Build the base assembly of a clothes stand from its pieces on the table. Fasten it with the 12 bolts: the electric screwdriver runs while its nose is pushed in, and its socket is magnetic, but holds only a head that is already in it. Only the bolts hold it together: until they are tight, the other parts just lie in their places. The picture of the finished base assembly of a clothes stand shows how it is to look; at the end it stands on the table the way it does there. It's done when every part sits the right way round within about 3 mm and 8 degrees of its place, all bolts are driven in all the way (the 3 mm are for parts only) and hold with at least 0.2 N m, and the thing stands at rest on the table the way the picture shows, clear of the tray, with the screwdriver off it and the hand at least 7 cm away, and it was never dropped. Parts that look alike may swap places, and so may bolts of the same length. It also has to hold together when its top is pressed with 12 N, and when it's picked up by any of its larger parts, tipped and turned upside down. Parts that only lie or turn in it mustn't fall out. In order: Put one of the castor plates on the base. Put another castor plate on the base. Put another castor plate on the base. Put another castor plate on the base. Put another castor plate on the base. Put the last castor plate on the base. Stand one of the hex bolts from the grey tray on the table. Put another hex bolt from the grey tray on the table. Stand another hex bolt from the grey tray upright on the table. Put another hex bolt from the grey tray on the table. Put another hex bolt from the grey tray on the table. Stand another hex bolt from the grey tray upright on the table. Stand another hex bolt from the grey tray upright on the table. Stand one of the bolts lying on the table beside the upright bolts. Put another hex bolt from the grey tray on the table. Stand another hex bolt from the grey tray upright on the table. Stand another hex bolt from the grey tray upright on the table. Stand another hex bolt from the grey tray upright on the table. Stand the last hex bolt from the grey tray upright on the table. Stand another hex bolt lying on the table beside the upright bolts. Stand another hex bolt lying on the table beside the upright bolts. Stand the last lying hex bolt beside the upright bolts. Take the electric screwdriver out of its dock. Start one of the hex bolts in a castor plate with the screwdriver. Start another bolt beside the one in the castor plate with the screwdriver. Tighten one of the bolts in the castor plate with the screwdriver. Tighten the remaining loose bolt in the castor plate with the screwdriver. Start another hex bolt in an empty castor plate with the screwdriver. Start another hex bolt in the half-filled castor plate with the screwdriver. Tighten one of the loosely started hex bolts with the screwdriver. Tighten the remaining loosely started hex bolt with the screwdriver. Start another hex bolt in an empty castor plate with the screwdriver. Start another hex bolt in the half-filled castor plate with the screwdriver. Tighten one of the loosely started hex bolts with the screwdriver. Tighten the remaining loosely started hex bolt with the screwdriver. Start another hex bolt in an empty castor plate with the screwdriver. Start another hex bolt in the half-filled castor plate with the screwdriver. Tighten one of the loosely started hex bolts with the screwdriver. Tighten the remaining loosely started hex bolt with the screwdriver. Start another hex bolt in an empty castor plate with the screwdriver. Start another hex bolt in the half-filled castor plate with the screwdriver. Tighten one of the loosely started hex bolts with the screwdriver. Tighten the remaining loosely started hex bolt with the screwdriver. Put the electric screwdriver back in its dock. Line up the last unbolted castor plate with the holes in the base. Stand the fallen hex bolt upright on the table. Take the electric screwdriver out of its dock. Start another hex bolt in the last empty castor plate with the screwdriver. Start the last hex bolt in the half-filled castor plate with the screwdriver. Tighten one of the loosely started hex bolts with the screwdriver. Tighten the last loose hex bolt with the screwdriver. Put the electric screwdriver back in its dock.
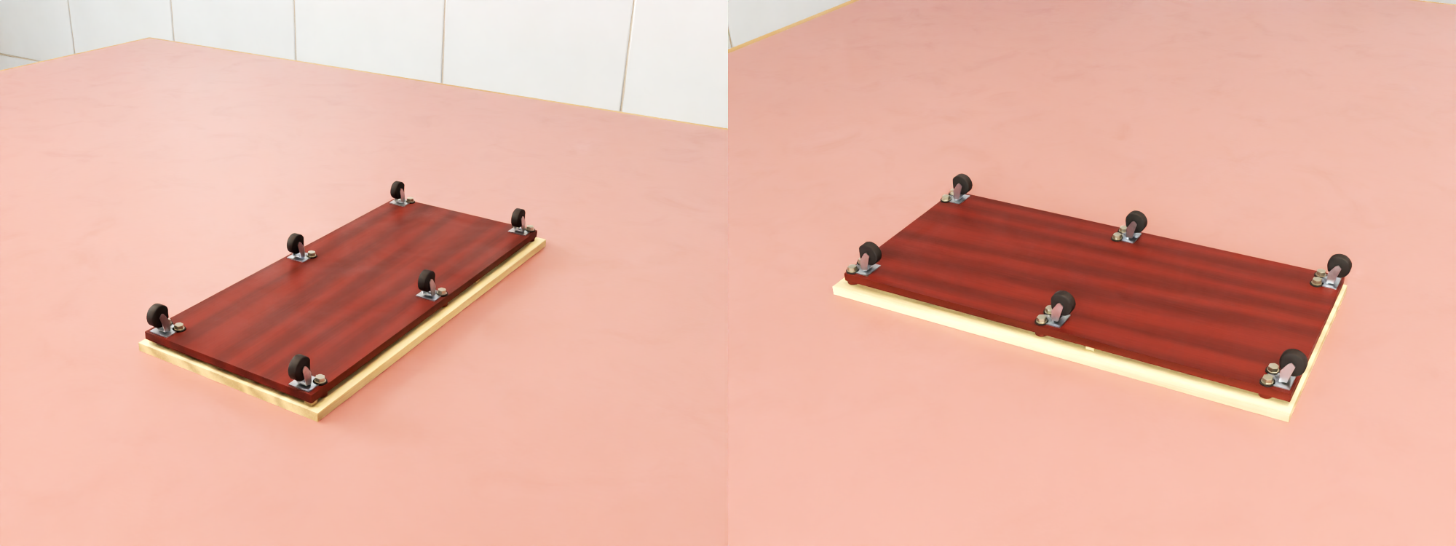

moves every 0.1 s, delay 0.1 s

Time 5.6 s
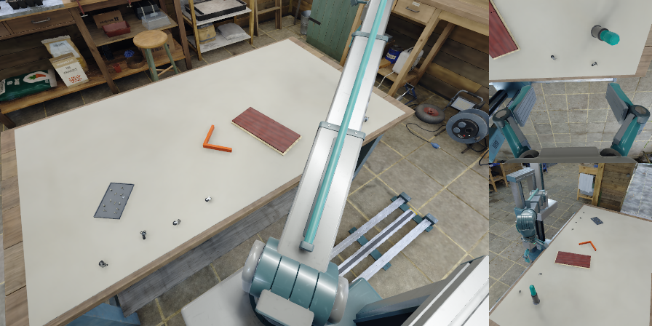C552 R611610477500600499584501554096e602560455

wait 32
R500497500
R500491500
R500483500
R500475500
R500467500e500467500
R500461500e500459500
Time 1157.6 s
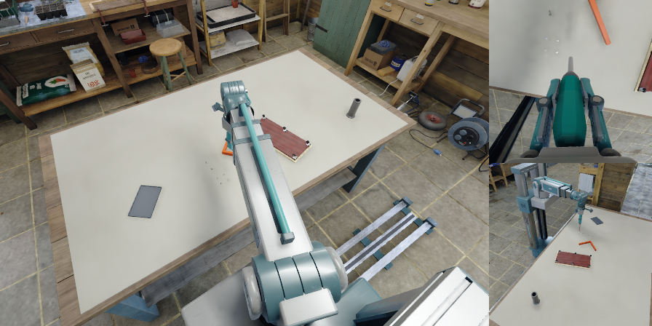C552 R493671409498600499568502574028e498616384

R569496530
R569496530501500500500
R568498529
R566499528501500500500
R566500528501500500500
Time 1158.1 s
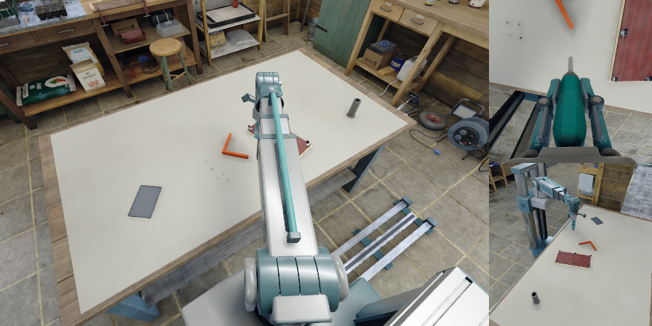C552 R520670421497600500567502574028e520615394

R566501527
R566501527501500500500
R566500528501500500500
R566501529
R566502529501500500500
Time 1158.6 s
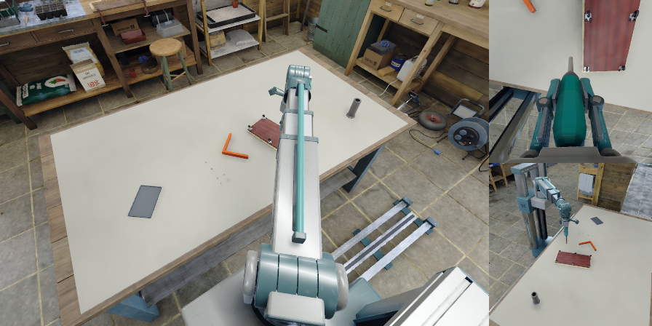C552 R546671432496600501567502574028e542615405

R566504528
R564506527501500500500
R559509525501500500500
R552513522
R542517518501500500500
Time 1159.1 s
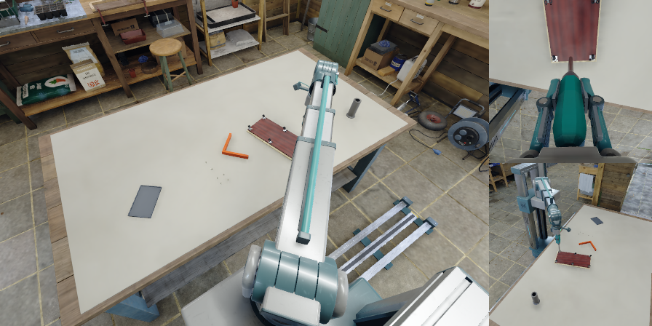C552 R570673443495600502567502574028e564617416

R531521513
R520520508
R511514504
hold
hold
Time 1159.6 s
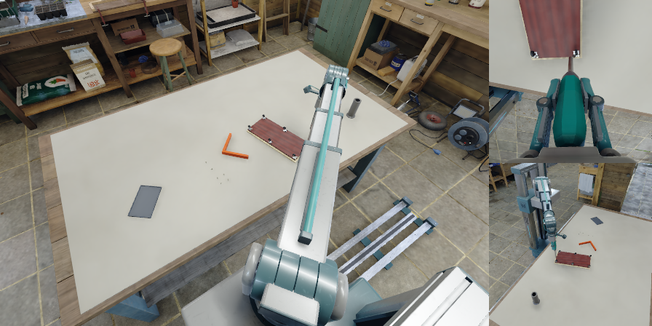C552 R581680447495600502567502574028e575623422

hold
hold
hold
hold
hold
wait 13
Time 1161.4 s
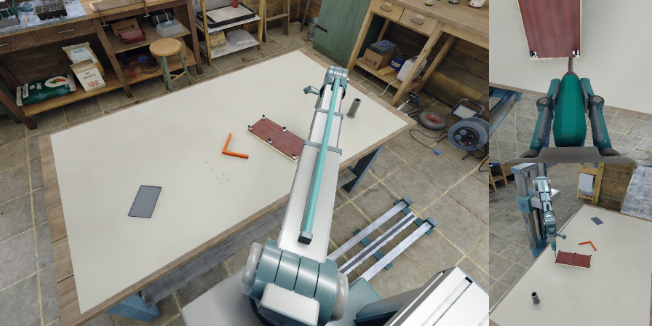C552 R581681447495600502567501574028e576624422

hold
hold
hold
hold
hold
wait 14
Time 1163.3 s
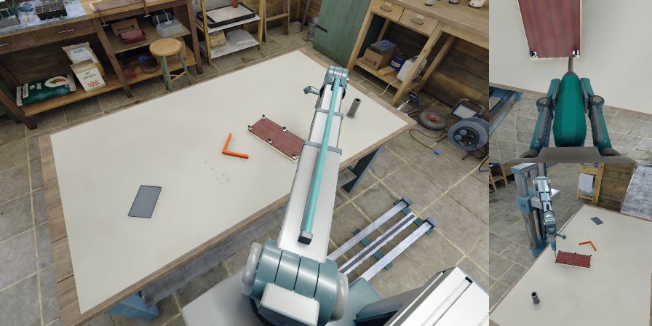C552 R581681447495600502567501574028e576624422

hold
hold
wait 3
R501502500
R503509501
R506517502501500500500
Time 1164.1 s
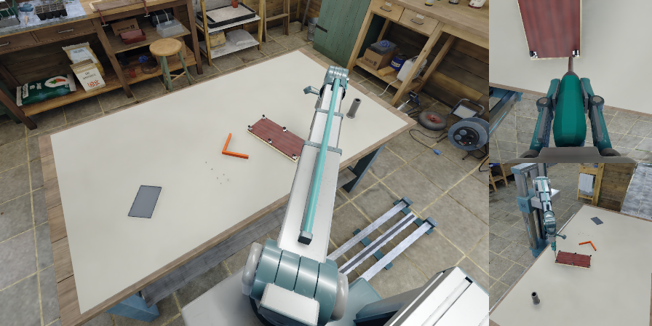C552 R581681447495600502567501574028e576624422

R506517503
R504512502
hold
hold
hold
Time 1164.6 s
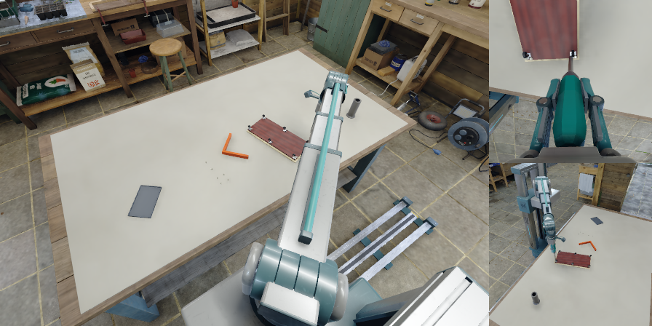C552 R583686448495600503567501574028e577629422

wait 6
R500501500
R500504500
R500507500
R500507500
R500505500
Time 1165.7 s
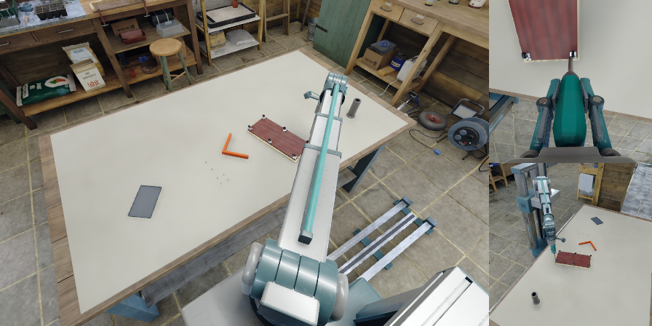C552 R583688448495600503567501574028e577630422

R500499500
hold
hold
hold
hold
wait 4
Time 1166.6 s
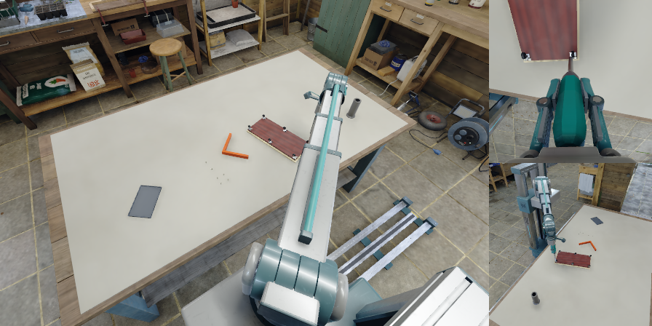C552 R583688448495600503567501574028e577630422

hold
R500500500
R500502500
R499504500
R499506501
R499507501
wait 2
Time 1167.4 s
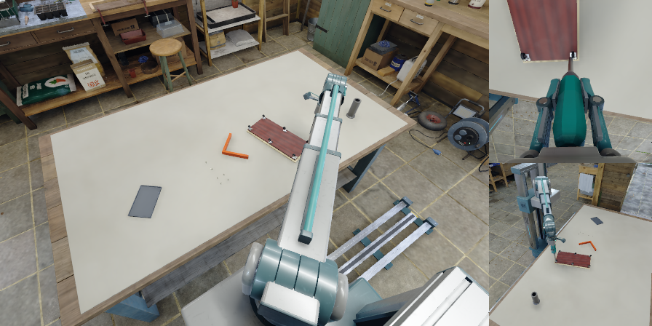C552 R582689448495600503567501574028e577631423

hold
hold
hold
hold
hold
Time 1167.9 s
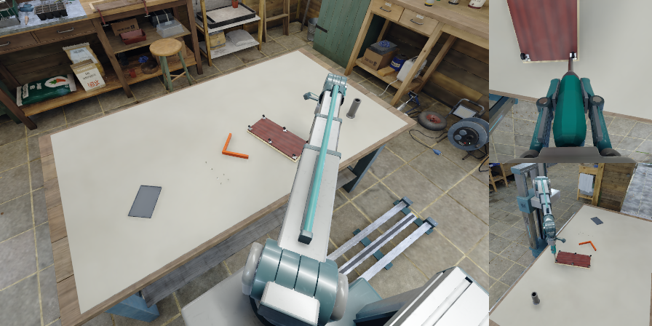C552 R582689448495600503567501574028e577631423

R500503500
hold
hold
R500502500
R500501500
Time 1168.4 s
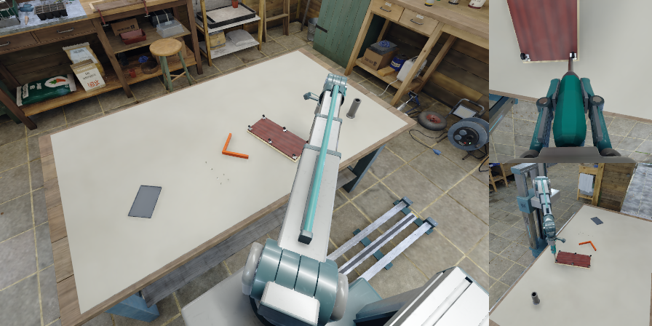C552 R583689448495600504567501574028e577631423

R500499500
hold
hold
hold
hold
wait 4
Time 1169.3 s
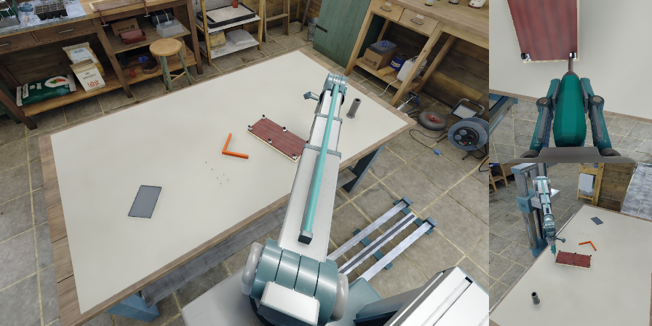C552 R583688448495600503567501574028e577630422

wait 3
R501501500500500501500
R501501497502500501500
R502501494505500502500
R500502490509500500500
R499502487512500499500
R499503485514501499500
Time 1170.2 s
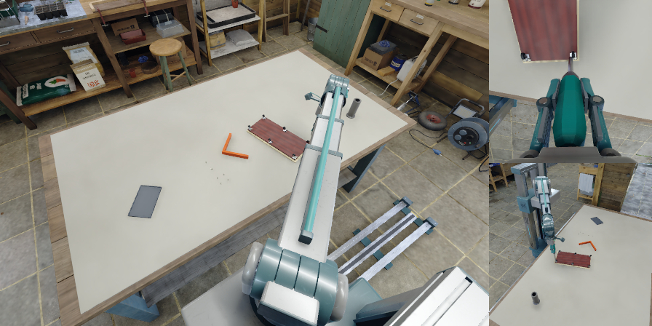C552 R583688447494600508567498574028e578631419

R500503485514501500500
R502504485514500502500
R502505485514500502500
R502505486513500502500
R502504488511500502500
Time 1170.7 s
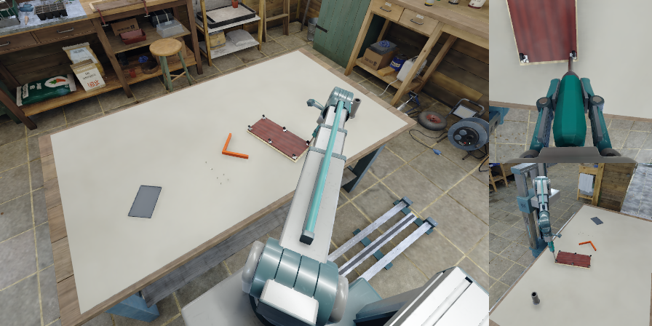C552 R583689441494596526568485572028e577633402

R501503492508500502500
R501502494506500502500
hold
R501500498
R500498498
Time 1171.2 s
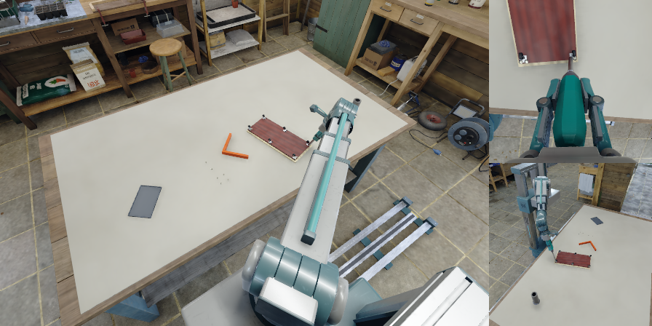C552 R584691437491592538568478570028e578636393

R501496498
hold
hold
hold
hold
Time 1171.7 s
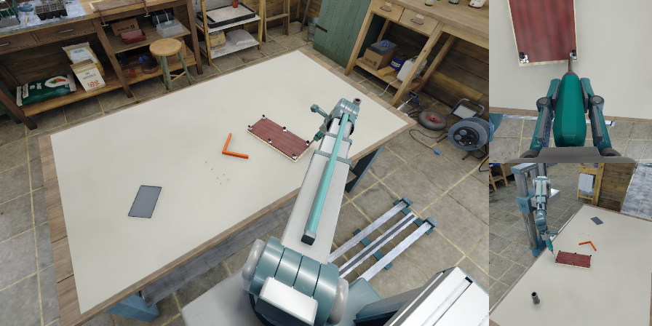C552 R584690436491592538568478570028e579635392

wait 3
R500498502497500500500
R500494507493500499500
R500491513488500499500
R500488519483499498500
R502489522481499498500
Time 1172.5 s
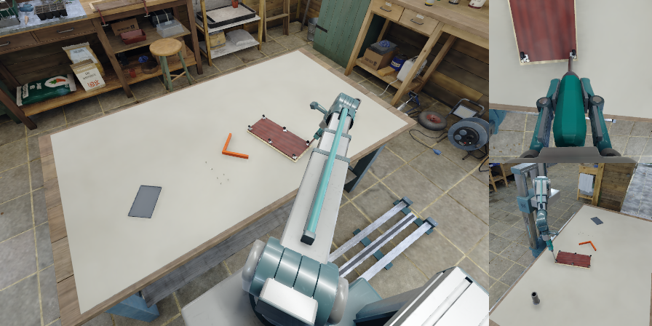C552 R584688439492595530568483571028e579633396

R502492523480499498500
R502495522482500498500
R502497519485500498500
R501500515489500499500
R499502510
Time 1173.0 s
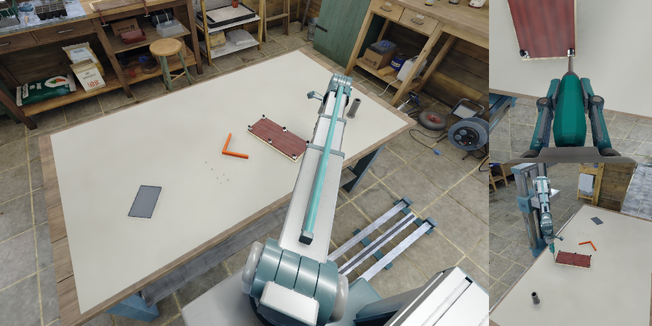C552 R585686447494600507567499574028e579628418

R498503506
R497502504
R497500503
R497499503
R497499503
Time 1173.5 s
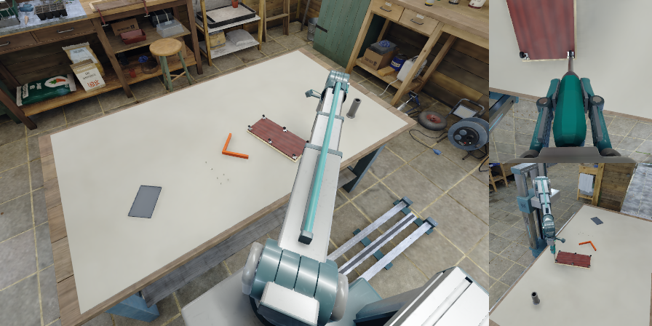C552 R584687449495600503567502574028e579629424

hold
hold
hold
hold
R500499499
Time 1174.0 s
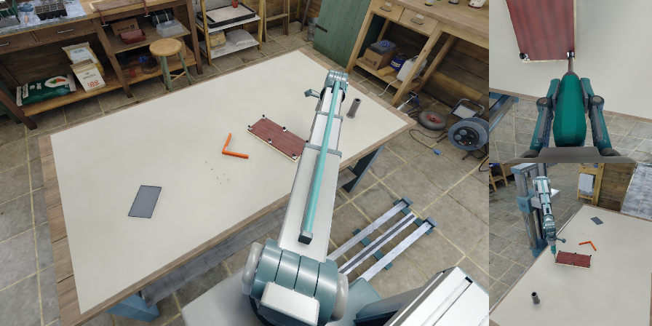C552 R583687450495600502567502574028e578629425

R501499499
R502498499
R503497500
R504496502
hold
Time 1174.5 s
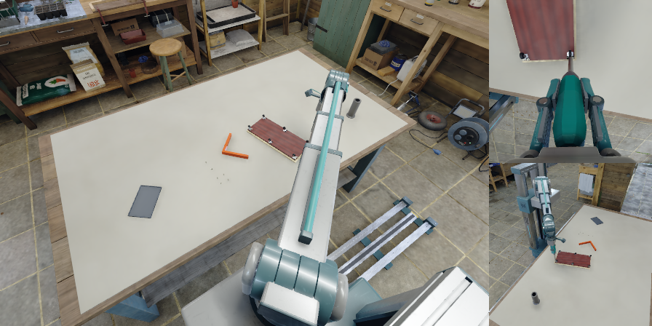C552 R584686450495600503567502574028e578629424

R502497502
hold
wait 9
R501500499
hold
R501502499
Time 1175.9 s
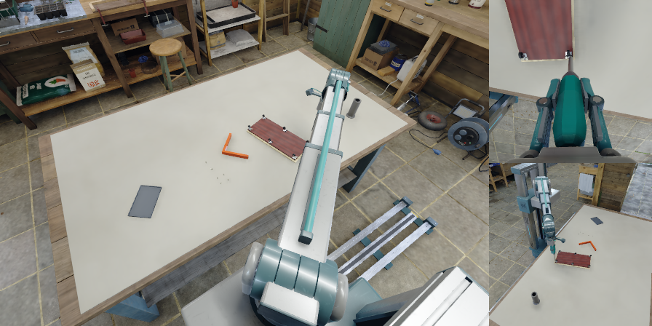C552 R585686450495600503567502574028e579628425

R500504500
R500505500
R500505500
R500505500
R500506500
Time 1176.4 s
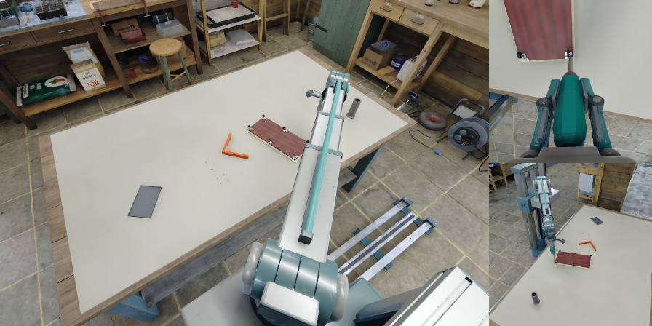C552 R585687450494600503567502574028e579630425

R500507501
R500509501
R500508501
hold
R500505501
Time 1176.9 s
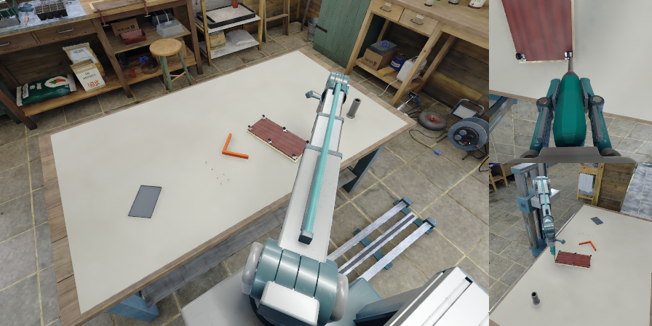C552 R585689451494600503567502574028e580631425

hold
hold
hold
hold
hold
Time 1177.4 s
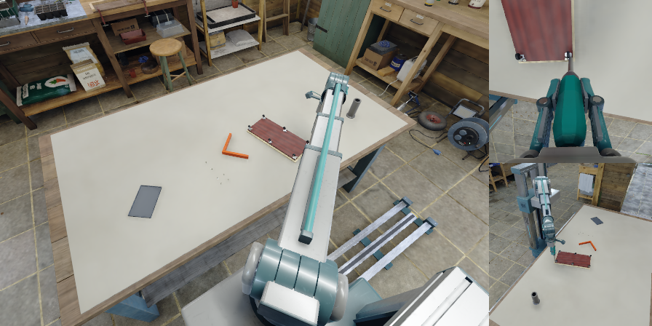C552 R585689451494600503567502574028e580631426

hold
hold
hold
hold
hold
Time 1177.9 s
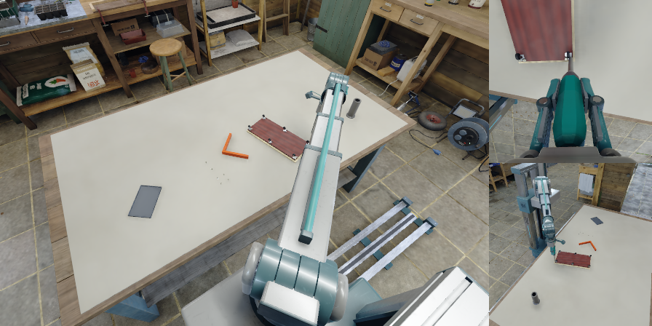C552 R585689451494600503567502574028e580631426

hold
hold
hold
hold
hold
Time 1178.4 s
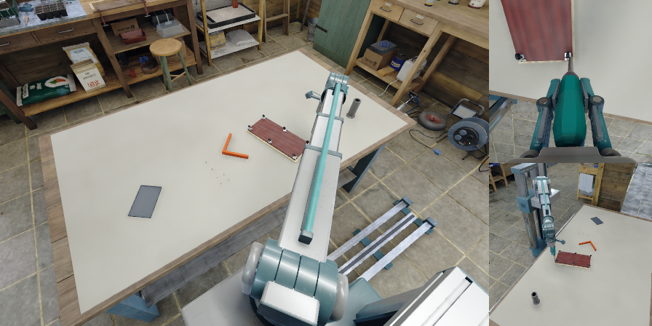C552 R585689451494600503567502574028e580631426

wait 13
R500503500
R501500500
R502498500500500501500
R505498499500500503500
R508500500500500506500
R512501501498500510500
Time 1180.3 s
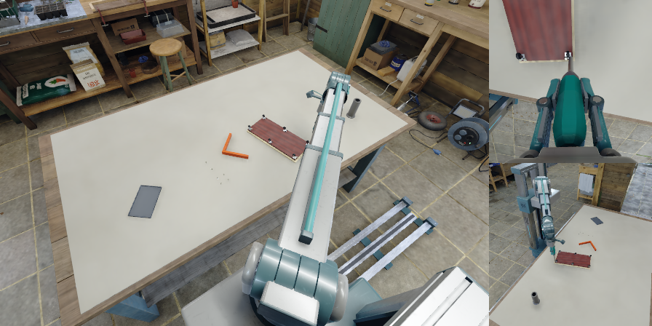C552 R585689451492600503567503574028e580631425

R515502503497500512500
R516502502498499513500
R516503500499499514500
R515503498501500514500
R515504498501500513500
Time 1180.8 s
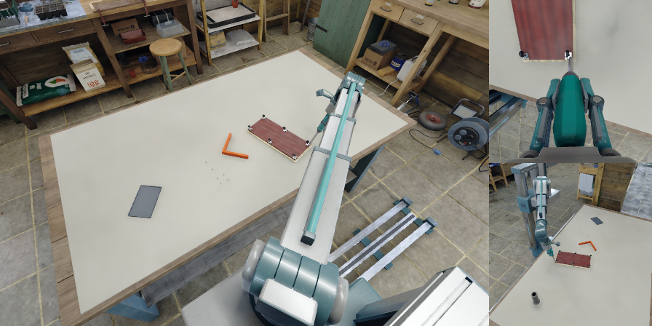C552 R591689451475597501565516574028e593632428

R513504498501500512500
R511503498501500510500
R508502499500500508500
R505501499500500505500
R503499500
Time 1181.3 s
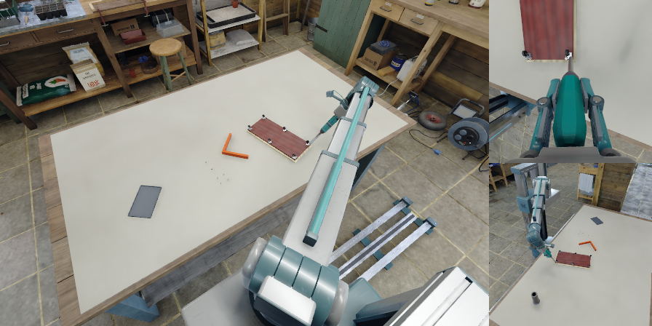C552 R596691450461592503562524574028e605636427

R502498500
R502497500
R502497500
hold
hold
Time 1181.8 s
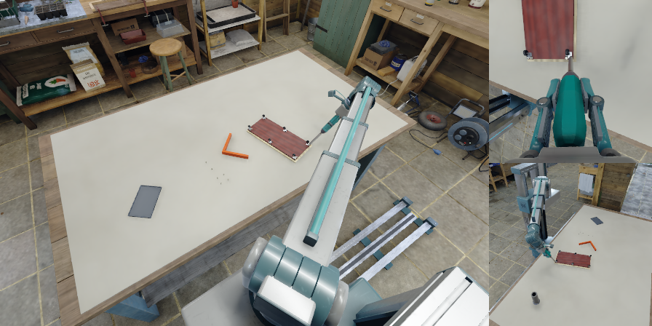C552 R597690450460591502562525574028e608636427

hold
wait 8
R496495499500500496500
R491491499500500491500
R483487497500500485500
R476486496500500481500
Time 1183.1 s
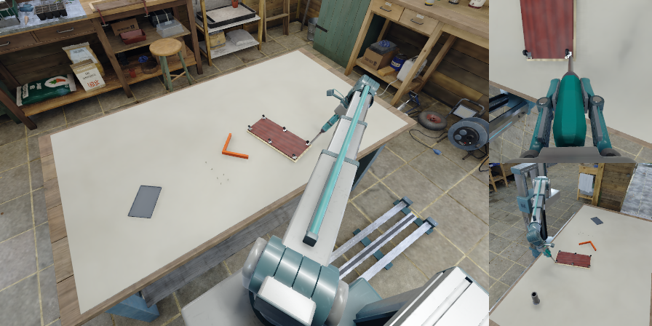C552 R595689450464593502563522574028e605635427

R473489495500500480500
R472493496500501481500
R476497496500501484500
R481499497500501487500
R487501498500500491500
